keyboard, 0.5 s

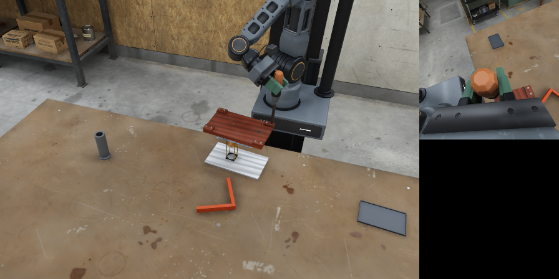R 233 641 1024, 73 48 -49, -56 0 -83, 29. Base. Camera 979, 0 65 76, 100 0 0

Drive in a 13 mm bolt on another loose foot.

> f1 x29
